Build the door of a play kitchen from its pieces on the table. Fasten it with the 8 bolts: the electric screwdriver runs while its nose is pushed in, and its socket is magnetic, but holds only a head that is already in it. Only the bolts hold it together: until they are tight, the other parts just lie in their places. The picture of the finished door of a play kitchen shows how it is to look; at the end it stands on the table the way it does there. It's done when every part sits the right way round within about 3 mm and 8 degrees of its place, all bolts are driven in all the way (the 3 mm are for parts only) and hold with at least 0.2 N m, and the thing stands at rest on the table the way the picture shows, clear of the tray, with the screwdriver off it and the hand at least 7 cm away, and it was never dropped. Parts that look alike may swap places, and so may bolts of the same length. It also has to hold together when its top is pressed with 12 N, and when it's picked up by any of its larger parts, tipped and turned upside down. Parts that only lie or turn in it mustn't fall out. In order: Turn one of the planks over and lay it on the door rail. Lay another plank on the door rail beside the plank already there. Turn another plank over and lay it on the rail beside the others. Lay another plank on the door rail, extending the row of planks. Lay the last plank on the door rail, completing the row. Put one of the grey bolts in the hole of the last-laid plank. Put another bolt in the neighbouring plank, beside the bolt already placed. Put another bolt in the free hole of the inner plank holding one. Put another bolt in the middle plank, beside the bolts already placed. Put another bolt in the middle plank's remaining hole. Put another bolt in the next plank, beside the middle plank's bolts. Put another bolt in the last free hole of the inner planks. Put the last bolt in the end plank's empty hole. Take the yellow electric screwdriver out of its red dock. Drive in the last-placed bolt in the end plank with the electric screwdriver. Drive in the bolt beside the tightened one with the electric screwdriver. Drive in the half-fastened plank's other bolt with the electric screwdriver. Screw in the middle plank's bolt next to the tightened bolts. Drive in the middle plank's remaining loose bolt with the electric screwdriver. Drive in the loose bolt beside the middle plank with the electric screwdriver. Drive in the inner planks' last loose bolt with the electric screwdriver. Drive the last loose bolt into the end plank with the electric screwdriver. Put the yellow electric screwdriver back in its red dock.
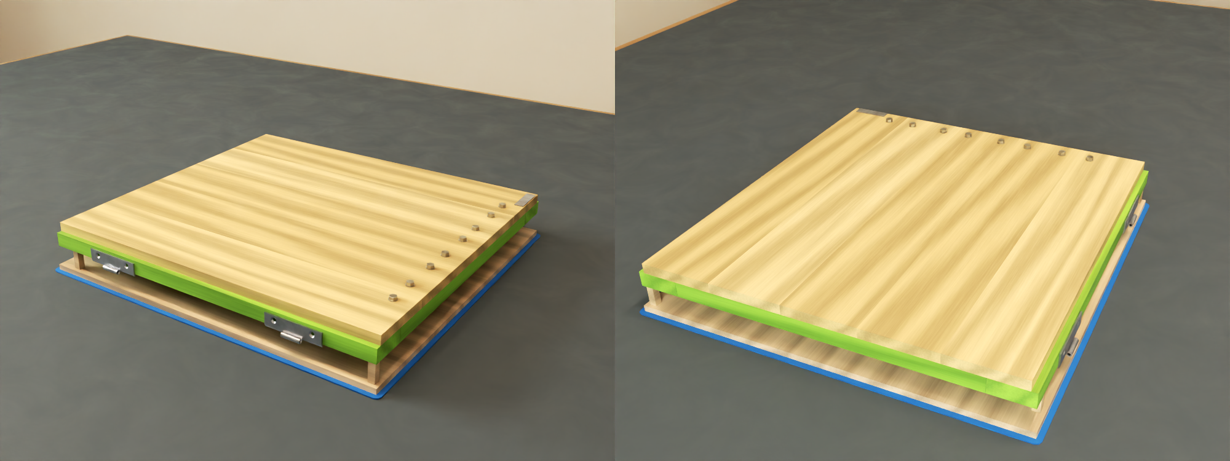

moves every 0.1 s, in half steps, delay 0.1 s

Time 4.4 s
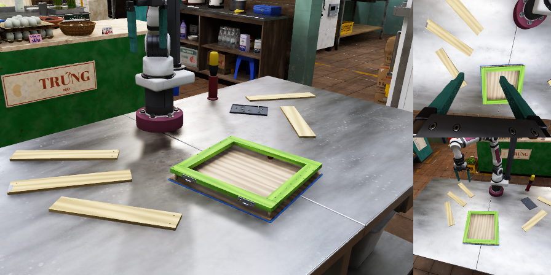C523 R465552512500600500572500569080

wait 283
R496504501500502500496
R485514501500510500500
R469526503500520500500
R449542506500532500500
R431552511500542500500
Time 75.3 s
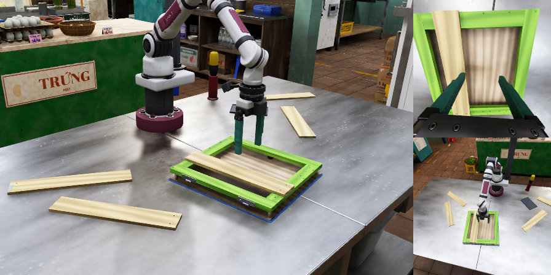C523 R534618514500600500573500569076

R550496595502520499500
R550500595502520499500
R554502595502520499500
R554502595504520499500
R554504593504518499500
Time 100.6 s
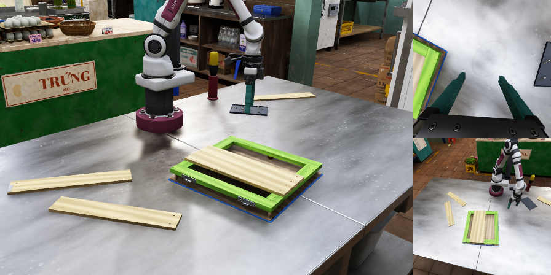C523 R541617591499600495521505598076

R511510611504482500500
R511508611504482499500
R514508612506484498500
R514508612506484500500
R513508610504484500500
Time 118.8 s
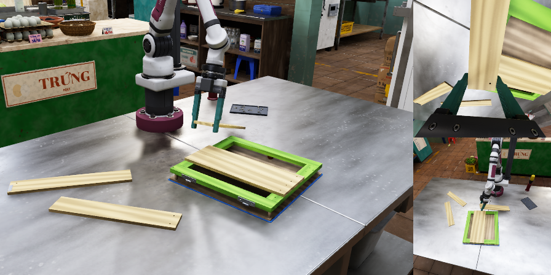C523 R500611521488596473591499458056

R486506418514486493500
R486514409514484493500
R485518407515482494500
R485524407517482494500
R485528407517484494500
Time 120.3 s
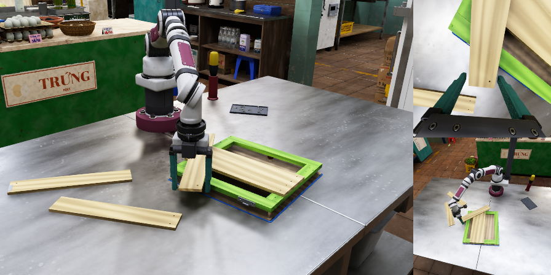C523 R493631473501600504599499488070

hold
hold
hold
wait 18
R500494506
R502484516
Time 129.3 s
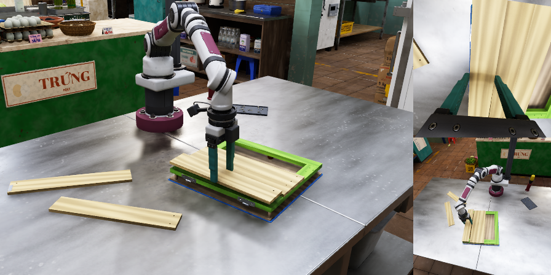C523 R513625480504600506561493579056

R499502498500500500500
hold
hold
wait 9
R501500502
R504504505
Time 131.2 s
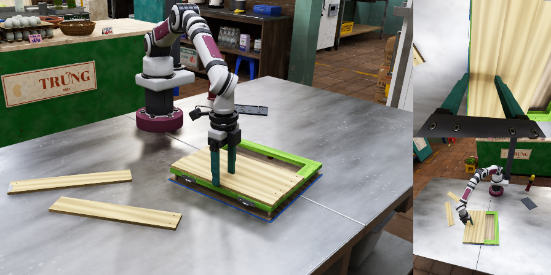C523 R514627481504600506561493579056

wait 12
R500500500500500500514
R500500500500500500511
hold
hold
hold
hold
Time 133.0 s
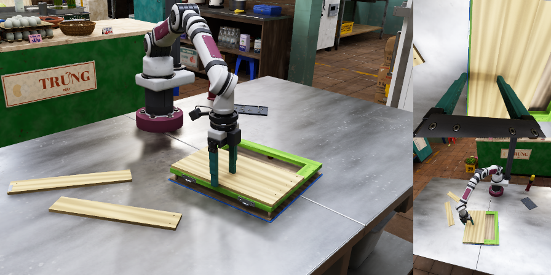C523 R514627481504600506561493579067

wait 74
R497490499
R492476496498498501500
R471468485497494503500
R446468469493488505460
R422478456491486505460
R408488449490484508460
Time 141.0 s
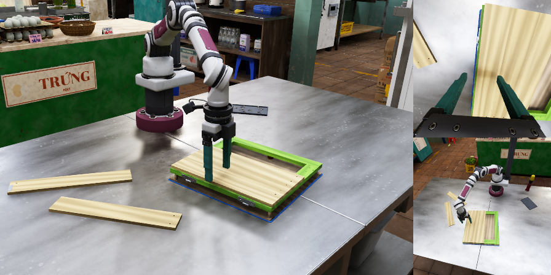C523 R506621477502600502556497583059

R403498444490482508460
R402506443488482507463
R403512444488482507500
R403512444488482507500
R403516446486482507500
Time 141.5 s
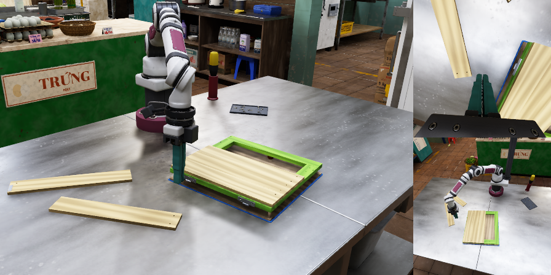C523 R481621462497600493543508590000

R404518448486482507500
R404522448485482506500
R406526447487482505500
R416536452487484505500
R427544459489486504500
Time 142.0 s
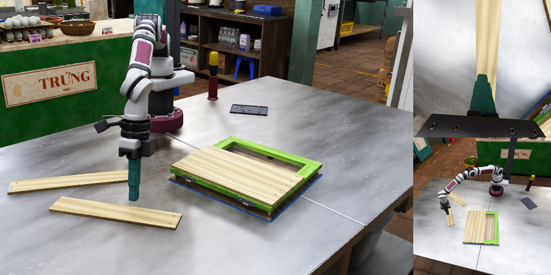C523 R457627449495598482527519594000

R448544468491490503500
R470540481
R488528490496498501500
R496514495
R501504497
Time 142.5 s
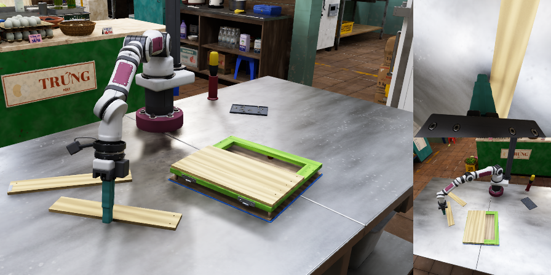C523 R447636444494597476521524595000

hold
hold
R500500500
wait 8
R501500504502500499500
R503502514506500498500
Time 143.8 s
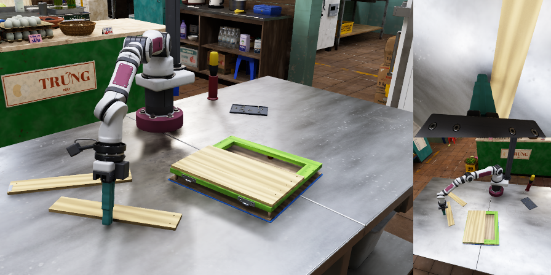C523 R447636444494597476521525595000

R506502521510500498500
R505502526514500497500
R506500528516500496500
R506502528514500497500
R505496519510500498500
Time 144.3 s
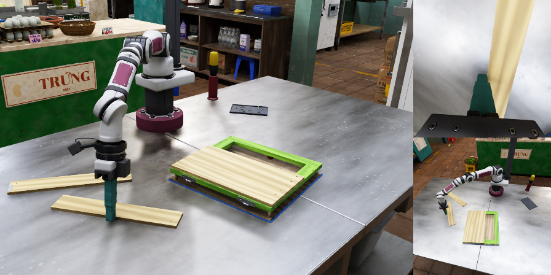C523 R448636449496599486521515597000

R501484508
R499478498
R498476494
R499484496
R499492498
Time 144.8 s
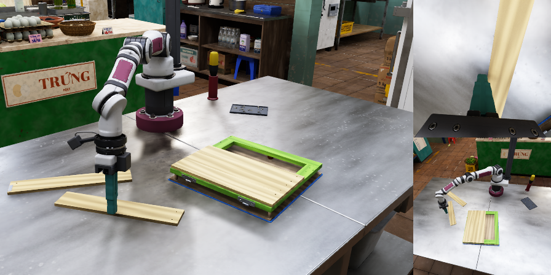C523 R448632450497599489521511597000

hold
hold
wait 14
R500498500
R498492501
R498486501
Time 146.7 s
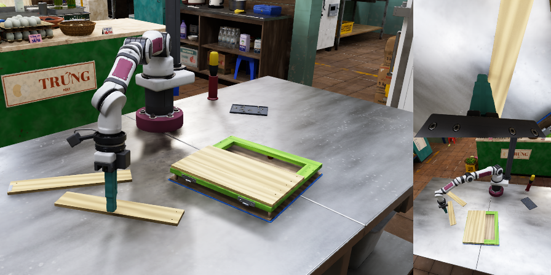C523 R448631450497599489521511597000

R500482500502500499500
R501480504
R503482508502500499500
R503482509502500499540
R503486514504502499540
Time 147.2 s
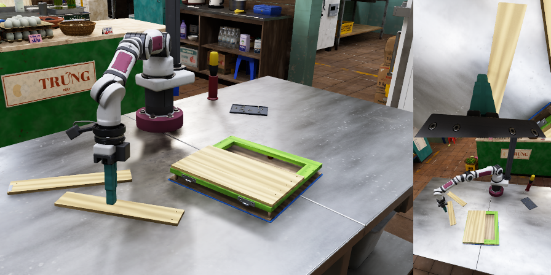C523 R449626452498599490521510597000

R503492518506502498540
R503498520506502500540
R503502520506500500540
R505506519506500498532
R504510518506502498500
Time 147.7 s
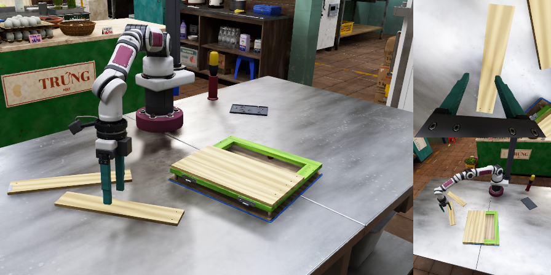C523 R450626456499600495523506597072

R504514516506502498500
R503514514
R502516512504500499500
R502518510
R501520508503502501500
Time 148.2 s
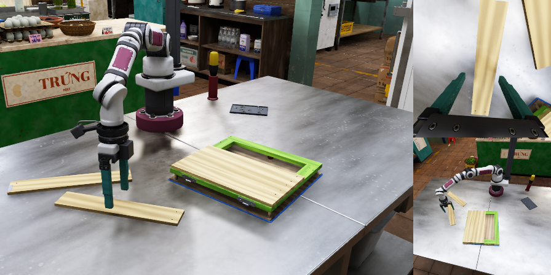C523 R450630460500600498523502597076

R502520506503502501500
R501520504502500499500
R501520504
R501520502
R501518502
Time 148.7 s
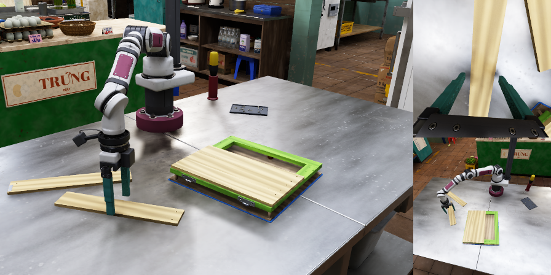C523 R451635461500600499524501597076

R500512500
hold
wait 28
R498498501
R498496501500502500460
R500498500500502500460
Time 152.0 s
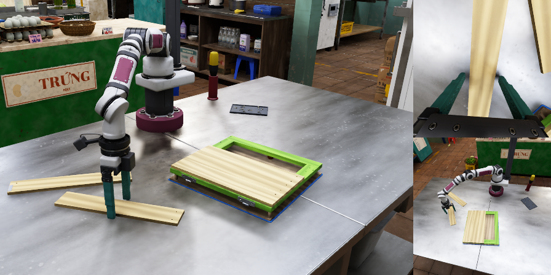C523 R450637461500600499524501597076

R500500500500500500460
R500500500500500500460
R500500500500500500490
R500500500500500500490
R500500500500500500490
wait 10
R502496499
R505484502
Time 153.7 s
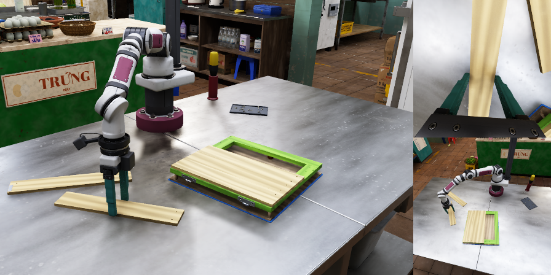C523 R450636461500600499525501597057

R514470508
R536460521500504500500
R557456534500508500500
R572460546500510500500
R581466551500510500500
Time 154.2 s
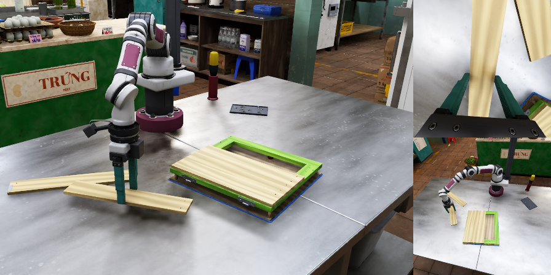C523 R459628466499600498528502596057

R586472553502512499500
R590478554502512499500
R591484556500512500500
R592486558500510500500
R592488558500510500500
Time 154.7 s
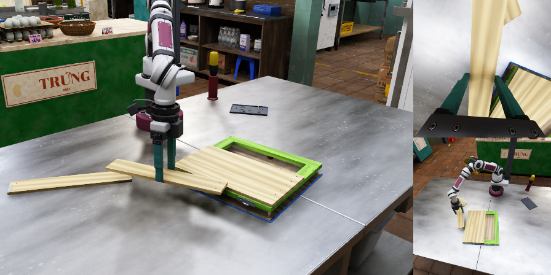C523 R482622480498600497538504592057

R591490556502512499500
R591492556502512499500
R589492557499512498500
R592492558499512498500
R592494558500512500500
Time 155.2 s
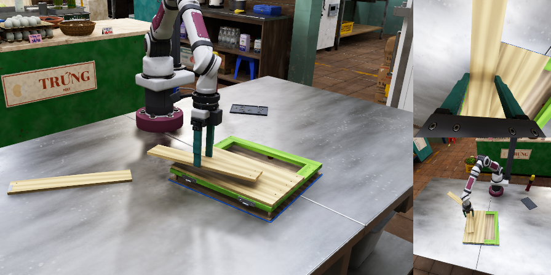C523 R505620494498600496548505588057

R592498558500512500500
R589502557500510500500
R589506555499510498500
R588510553499512498500
R581516547500510500500
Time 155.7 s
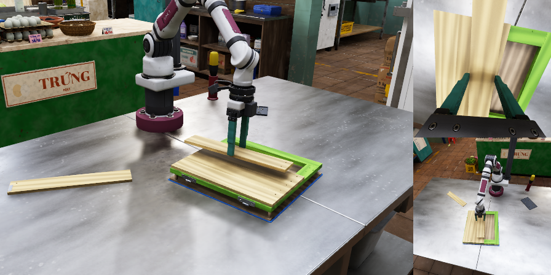C523 R528620509496600495556506582057

R568522539502508499500
R546526526501506497500
R525524514
R510514505
hold
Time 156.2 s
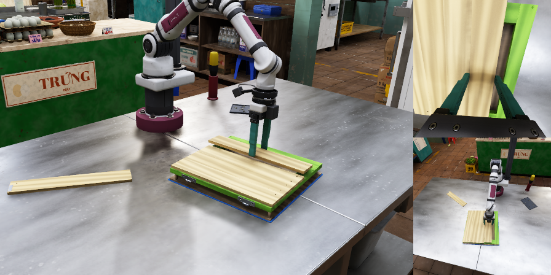C523 R540625516496600496561506579057

hold
R500500500
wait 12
R500502496498500501500
R501506491497502503500
R499506492
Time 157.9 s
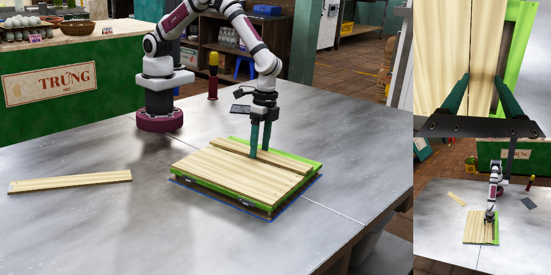C523 R541626515496600495561506579057

R499506496498500501500
R499504498
hold
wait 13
R500500500500500500515
R500500500500500500510
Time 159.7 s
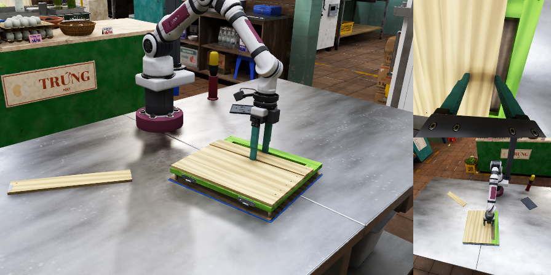C523 R540627515495600494561507579057

hold
hold
hold
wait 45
R497496499
R491484499500504500500
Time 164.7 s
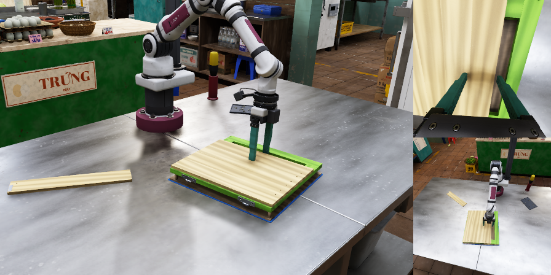C523 R540627515495600494561508579067

R480472497500510500500
R454466491500524500500
R427470487502536499509
R406476484502546499500
R398484483502552499500
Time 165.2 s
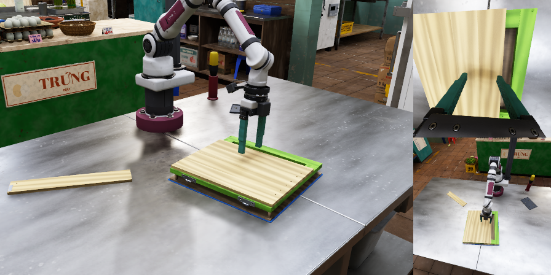C523 R529620512496600496575506565074

R394490484503554501500
R393494482503554501500
R394494479501554502500
R396494479500554500500
R397498481500554500500
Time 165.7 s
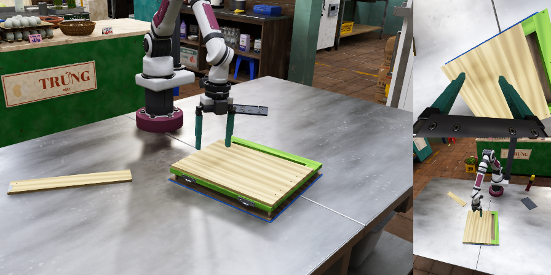C523 R502618508496600499597504523076

R395500481501554502500
R393504482501554502500
R391508481500554500500
R390510479500554500500
R392510478500554500500
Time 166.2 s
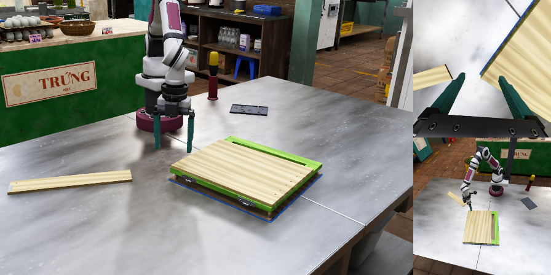C523 R474618503498600501597502476076

R392512480499554503500
R392514480499554503500
R394516479498554501500
R396518479498554501500
R396520479498554501500
